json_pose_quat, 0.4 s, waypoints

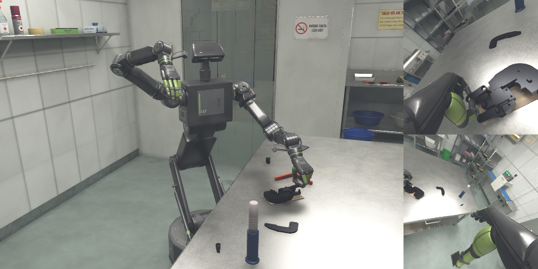R 386 -305 472, 0 0 -100, 100 0 0, 96, tips 15 -12 123, 21 106 124, 4 106 125, -13 107 122, -28 104 102. L 666 185 48, 5 -3 -100, -100 4 -5, 4, tips 18 -33 107, 18 -59 108, 7 -45 63, -10 -43 56, -22 -41 51. Base. Camera 1797 -759 749, -88 36 -30, 39 92 -2
{"right": {"position": [0.386, -0.305, 0.472], "rotation": [0.000, 0.708, 0.707, -0.001], "gripper": 0.096, "thumb": [0.015, -0.012, 0.123], "index": [0.021, 0.106, 0.124], "middle": [0.004, 0.106, 0.125], "ring": [-0.013, 0.107, 0.122], "little": [-0.028, 0.104, 0.102]}, "left": {"position": [0.666, 0.185, 0.048], "rotation": [0.007, -0.694, 0.719, -0.027], "gripper": 0.004, "thumb": [0.018, -0.033, 0.107], "index": [0.018, -0.059, 0.108], "middle": [0.007, -0.045, 0.063], "ring": [-0.010, -0.043, 0.056], "little": [-0.022, -0.041, 0.051]}, "base": [0.000, 0.000, 0.000]}

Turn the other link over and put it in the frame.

{"left": {"position": [0.666, 0.183, 0.041], "rotation": [0.005, -0.690, 0.723, -0.021], "gripper": 0.000, "thumb": [0.018, -0.040, 0.103], "index": [0.020, -0.050, 0.102], "middle": [0.007, -0.044, 0.063], "little": [-0.021, -0.041, 0.052]}}
